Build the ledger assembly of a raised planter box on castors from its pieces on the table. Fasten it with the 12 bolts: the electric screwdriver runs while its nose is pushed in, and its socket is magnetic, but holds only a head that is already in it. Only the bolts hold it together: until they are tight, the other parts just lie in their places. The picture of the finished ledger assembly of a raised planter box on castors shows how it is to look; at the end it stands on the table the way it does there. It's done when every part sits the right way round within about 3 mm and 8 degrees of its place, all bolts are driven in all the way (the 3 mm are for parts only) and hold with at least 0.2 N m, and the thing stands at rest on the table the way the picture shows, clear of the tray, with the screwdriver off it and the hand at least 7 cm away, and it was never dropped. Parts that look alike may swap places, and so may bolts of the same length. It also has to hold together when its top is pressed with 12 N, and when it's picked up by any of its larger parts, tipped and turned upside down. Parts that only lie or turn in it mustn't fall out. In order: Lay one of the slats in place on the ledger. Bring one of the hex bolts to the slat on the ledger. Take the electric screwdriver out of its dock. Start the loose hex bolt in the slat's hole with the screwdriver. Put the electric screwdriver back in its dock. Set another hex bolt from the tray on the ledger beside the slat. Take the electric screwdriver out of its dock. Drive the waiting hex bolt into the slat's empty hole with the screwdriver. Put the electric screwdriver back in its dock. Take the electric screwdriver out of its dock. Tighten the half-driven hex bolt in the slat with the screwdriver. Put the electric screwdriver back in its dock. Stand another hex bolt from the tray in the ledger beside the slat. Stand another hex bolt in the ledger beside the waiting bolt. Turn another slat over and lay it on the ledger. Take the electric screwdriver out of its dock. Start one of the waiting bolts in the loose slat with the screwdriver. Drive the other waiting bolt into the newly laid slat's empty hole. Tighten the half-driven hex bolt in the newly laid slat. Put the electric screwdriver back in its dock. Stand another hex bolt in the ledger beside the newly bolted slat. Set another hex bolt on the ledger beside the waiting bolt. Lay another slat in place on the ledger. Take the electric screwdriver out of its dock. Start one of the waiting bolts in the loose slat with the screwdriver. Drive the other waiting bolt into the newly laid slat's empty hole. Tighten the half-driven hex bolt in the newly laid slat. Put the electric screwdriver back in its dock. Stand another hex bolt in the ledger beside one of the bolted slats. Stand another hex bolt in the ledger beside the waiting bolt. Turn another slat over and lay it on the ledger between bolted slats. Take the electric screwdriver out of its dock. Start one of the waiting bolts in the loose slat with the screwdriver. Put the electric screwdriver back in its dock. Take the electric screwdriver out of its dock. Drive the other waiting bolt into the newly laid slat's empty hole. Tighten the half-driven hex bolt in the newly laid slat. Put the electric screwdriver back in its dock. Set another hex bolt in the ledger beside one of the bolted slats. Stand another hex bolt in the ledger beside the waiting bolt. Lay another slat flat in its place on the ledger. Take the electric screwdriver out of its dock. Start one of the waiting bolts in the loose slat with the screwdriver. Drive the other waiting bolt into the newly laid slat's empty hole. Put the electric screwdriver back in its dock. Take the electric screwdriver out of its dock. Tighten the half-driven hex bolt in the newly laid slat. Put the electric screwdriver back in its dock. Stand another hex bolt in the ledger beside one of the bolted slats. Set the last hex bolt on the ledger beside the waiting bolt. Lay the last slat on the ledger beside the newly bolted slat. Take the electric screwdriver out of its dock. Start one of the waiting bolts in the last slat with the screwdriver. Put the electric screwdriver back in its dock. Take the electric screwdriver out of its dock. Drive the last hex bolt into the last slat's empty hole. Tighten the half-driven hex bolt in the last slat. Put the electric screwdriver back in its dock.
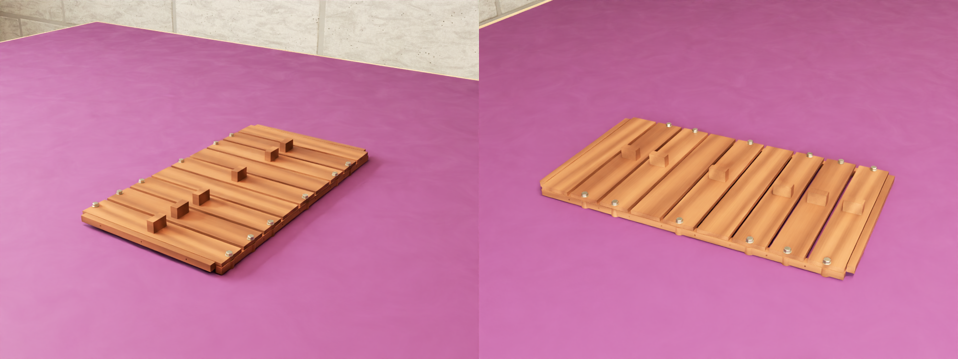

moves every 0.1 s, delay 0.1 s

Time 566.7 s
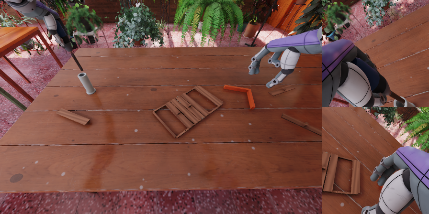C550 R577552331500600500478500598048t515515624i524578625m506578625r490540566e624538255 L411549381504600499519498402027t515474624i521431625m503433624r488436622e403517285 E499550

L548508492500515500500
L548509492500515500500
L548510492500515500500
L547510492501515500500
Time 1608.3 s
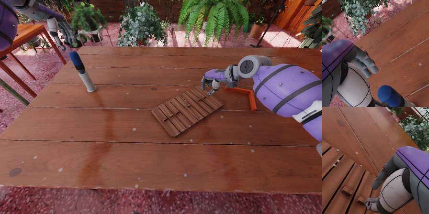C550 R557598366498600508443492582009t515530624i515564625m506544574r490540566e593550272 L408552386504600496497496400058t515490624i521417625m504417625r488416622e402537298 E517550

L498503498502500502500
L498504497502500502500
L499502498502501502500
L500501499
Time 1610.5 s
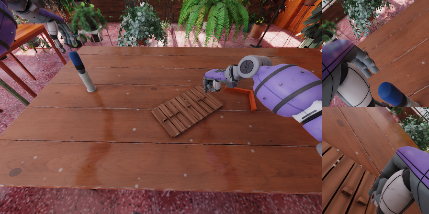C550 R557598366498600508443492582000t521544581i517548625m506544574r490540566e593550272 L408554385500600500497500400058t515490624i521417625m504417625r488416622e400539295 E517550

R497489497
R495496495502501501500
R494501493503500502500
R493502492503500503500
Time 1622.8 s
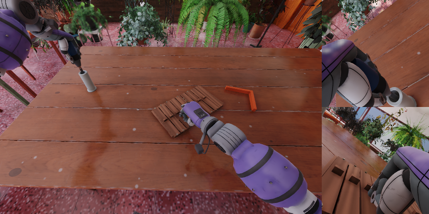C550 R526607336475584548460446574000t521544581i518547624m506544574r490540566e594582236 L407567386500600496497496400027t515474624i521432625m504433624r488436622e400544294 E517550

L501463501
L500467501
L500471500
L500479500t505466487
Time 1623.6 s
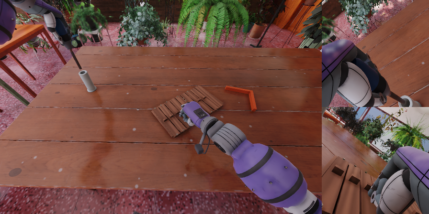C550 R526607336474584548460446574000t521544581i518547624m506544574r490540566e594582236 L407549386500600495497495400027t515474624i521432625m504433624r488436622e404536300 E517550

hold
L504498499i499522493
L511496498500501500500
L523497496501502500500
L535503494501503500500
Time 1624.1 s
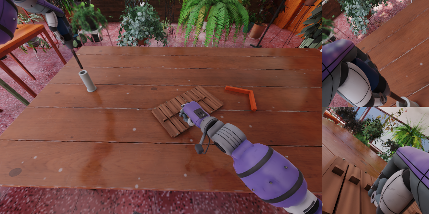C550 R526607336475584548460446574000t521544581i518547624m506544574r490540566e594582236 L409548386499600496496496400027t515474624i521432625m504433624r488436622e404536300 E517550

L545508492500505500500
L549511492500505500500
L550510492500505500500
L549510491500505499500e508510504
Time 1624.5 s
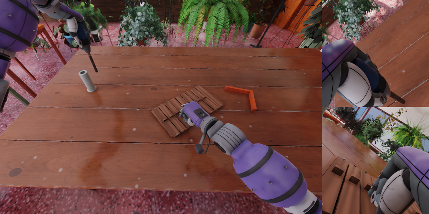C550 R526607336475584548460446574000t521544581i518547624m506544574r490540566e594582236 L429552383499600497490497401027t516474624i521431625m504433624r488436622e406541300 E517550

L548508491500505499500
L548508491500505500500t504467487
L549508492501505500500
L549509493501505500500
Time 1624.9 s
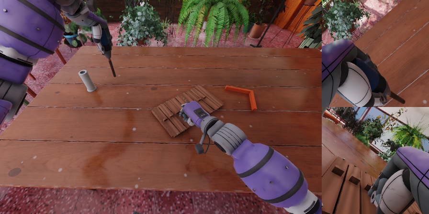C550 R526607336475584548460446574000t521544581i518547624m506544574r490540566e594582236 L451556379499600498482497402027t516474624i521432625m504433624r488436622e411545303 E517550

L549508493500505500500
L549509492500505499500
L549510492501505499500
L549510491501505500500
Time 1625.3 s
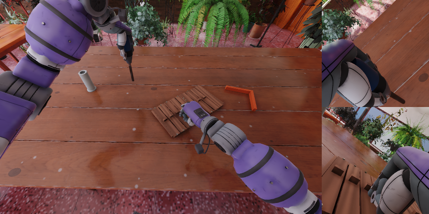C550 R526607336475584548460446574000t521544581i518547624m506544574r490540566e594582236 L469559376499600498476498403027t516474624i521432625m504433624r488436622e420549307 E517550

L550508491501505500500
L551509491500505500500
L551510491500505500500
L549509491501505500500
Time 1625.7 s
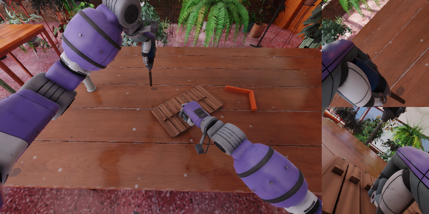C550 R526607336475584548460446574000t521544581i518547624m506544574r490540566e594582236 L493565372498600499468499405027t516474624i521432625m504433624r488436622e432553311 E517550

L549509491501505500500e530502505
L548509492501505500500
L549509492501505500500
L547509492501505500500
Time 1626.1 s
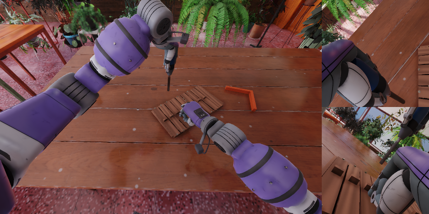C550 R526607336475584548460446574000t521544581i518547624m506544574r490540566e594582237 L514569369498600500461500408027t516474624i521432625m504433624r488436622e446555313 E517550

L541508492501504499500
L531506493501503499500
L518503495500502500500i499522492
L509501497
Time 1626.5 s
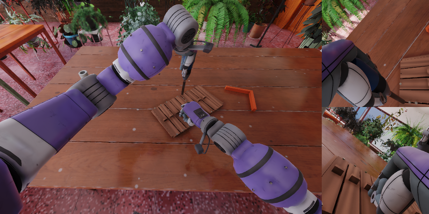C550 R526607336475584548460446574000t521544581i518547624m506544574r490540566e594582236 L530573366498600501456500410027t516474624i521432625m504433624r488436622e458556313 E517550

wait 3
L500498500
hold
L500499500
L500501499
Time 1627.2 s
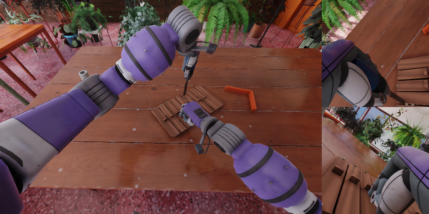C550 R526607336474584548460446574000t521544581i518547624m506544574r490540566e594582236 L531573366498600501456500410027t516474624i521432625m504433624r488436622e459556313 E517550

L499503499
L499504499
L499504500
L500504500m501508497
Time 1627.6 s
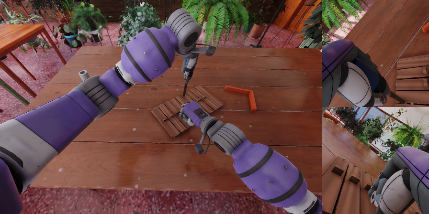C550 R526607336474584548460446574000t521544581i518547624m506544574r490540566e594582236 L531575365498600501456500410027t516474624i521432625m504433624r488436622e459557313 E517550

L500503500
L500503499
L500503499
L500503499
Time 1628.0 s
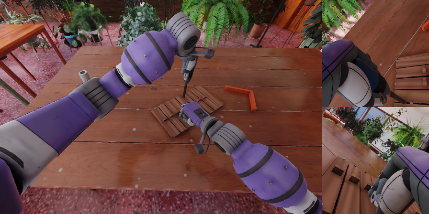C550 R526607336474584548460446574000t521544581i518547624m506544574r490540566e594582236 L531576365498600501456500410027t516474624i522432625m505433624r488436622e459558312 E517550

L500503500
L500503500
L500503500
L500499500
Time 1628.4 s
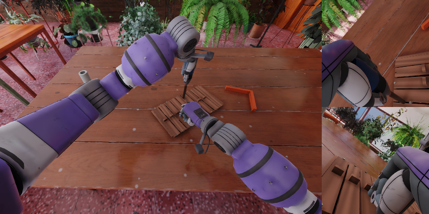C550 R526607336474584548460446574000t521544581i518547624m506544574r490540566e594582236 L531578365498600501456500410027t516474624i522432625m505433624r488436622e459559312 E517550

hold
L500499500
hold
hold
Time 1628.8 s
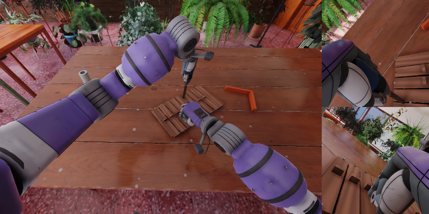C550 R526607336474584548460446574000t521544581i518547624m506544574r490540566e594582236 L531578365498600501456500410027t516474624i522432625m505433624r488436622e459558312 E517550

hold
hold
hold
L500501499
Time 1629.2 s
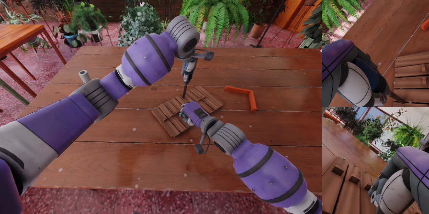C550 R526607336474584548460446574000t521544581i518547624m506544574r490540566e594582236 L531578365498600501456500410027t516474624i522432625m505433624r488436622e459558312 E517550

L500503499
L500505500
L500507500
L500506500
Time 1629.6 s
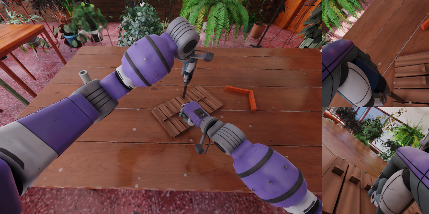C550 R526607336475584548460446574000t521544581i518547624m506544574r490540566e594582237 L531579365498600501456500410027t515474624i522432625m505433624r488436622e458559312 E517550

hold
hold
hold
hold
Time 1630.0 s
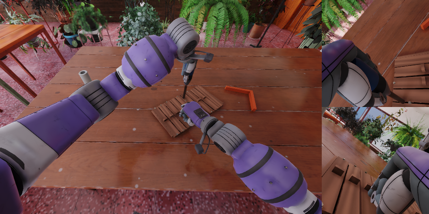C550 R526607336475584548460446574000t521544581i518547624m506544574r490540566e594582237 L531579365499600501456501410027t516474624i522432625m505433624r488436622e458559312 E517550

L500504500
L500501500
L500498500
L500497500
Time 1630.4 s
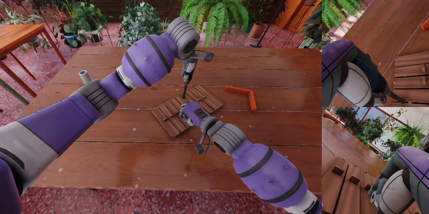C550 R526607336474584548460446574000t521544581i518547624m506544574r490540566e594582237 L531578365498600501456500410027t516474624i522432625m505433624r488436622e459559312 E517550

L499496500
L499492500t505467487
L499489501
L500488501
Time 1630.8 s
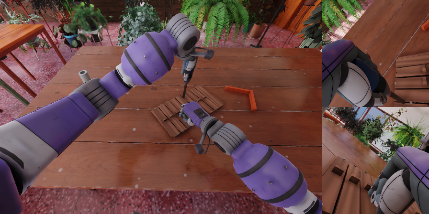C550 R526607336474584548460446574000t521544581i518547624m506544574r490540566e594582236 L531577365498600501456500410027t516474624i522432625m505433624r488436622e459558312 E517550

L500489502
Lt504467487
hold
L500499500
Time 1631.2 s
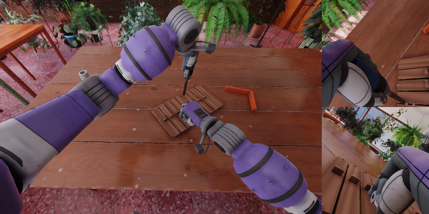C550 R526607336474584548460446574000t521544581i518547624m506544574r490540566e594582236 L531573366498600501456500410027t516474624i522432625m505433624r488436622e459556313 E517550

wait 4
L500501499
L500503499
L499504499
L499504499
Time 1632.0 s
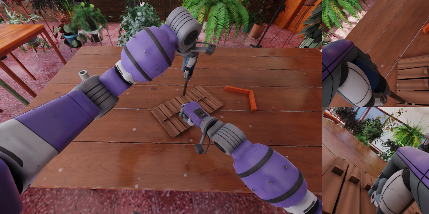C550 R526607336474584548460446574000t521544581i518547624m506544574r490540566e594582236 L531574366498600501456500410027t516474624i522432625m505433624r488436622e459557313 E517550

L499504499
L499505499
L500505499
L500505499
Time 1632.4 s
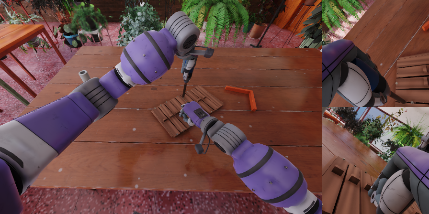C550 R526607336474584548460446574000t521544581i518547624m506544574r490540566e594582236 L530576365498600501456500410027t516474624i522432625m505433624r488436622e458558312 E517550

L500504500
L499504500m500509496
L500499500
hold
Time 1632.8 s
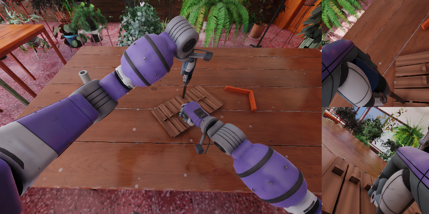C550 R526607336474584548460446574000t521544581i518547624m506544574r490540566e594582237 L530578365498600501456500410027t516474624i522432625m505433624r488436622e458559312 E517550

hold
hold
hold
hold
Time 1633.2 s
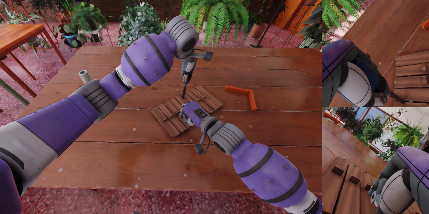C550 R526607336474584548460446574000t521544581i518547624m506544574r490540566e594582236 L530578365498600501456500410027t516474624i522432625m504433624r488436622e458559312 E517550

hold
hold
L500501500t503467487
L500503500
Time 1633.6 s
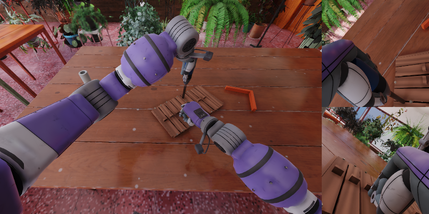C550 R526607336474584548460446574000t521544581i518547624m506544574r490540566e594582236 L530578365498600501456500410027t516474624i522432625m504433624r488436622e458559312 E517550

L500505500
L500507500
hold
L499505501
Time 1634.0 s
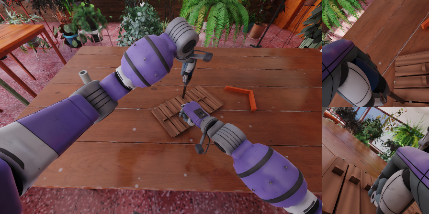C550 R526607336475584548460446574000t521544581i518547624m506544574r490540566e594582237 L531579365499600501456500410027t516474624i522432625m504433624r488436622e458559312 E517550

L499503500
L499503499
hold
L500503499
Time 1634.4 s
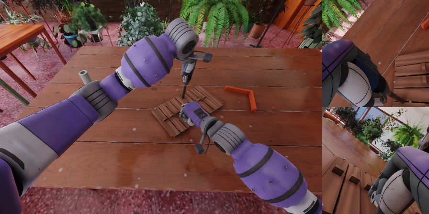C550 R526607336474584548460446574000t521544581i518547624m506544574r490540566e594582237 L531579365499600501456501410027t516474624i522432625m504433624r488436622e458560312 E517550

L500500499
L499497500
L499495500
L500492501
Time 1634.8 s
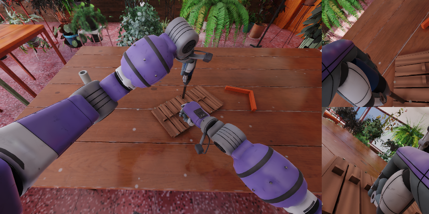C550 R526607336474584548460446574000t521544581i518547624m506544574r490540566e594582236 L530578365498600501456500410027t516474624i522432625m504433624r488436622e458559312 E517550

L500490501
L500489501
L500489502
L500489503
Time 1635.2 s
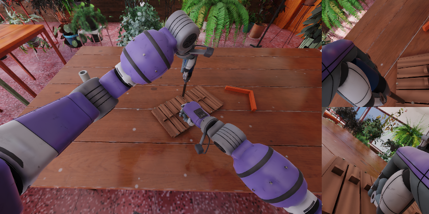C550 R526607336474584548460446574000t521544581i518547624m506544574r490540566e594582236 L530575366498600501456500410027t516474624i522432625m504433624r488436622e459558312 E517550

hold
L500496500
hold
hold
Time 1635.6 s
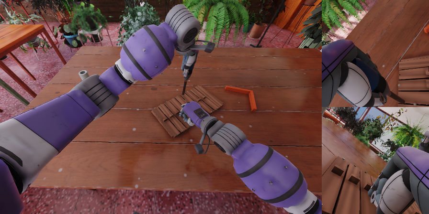C550 R526607336474584548460446574000t521544581i518547624m506544574r490540566e594582236 L530573366498600501456500410027t516474624i522432625m504433624r488436622e459556313 E517550

hold
Lt504467487
hold
L503496499
L509490497
L518485494
L530483492
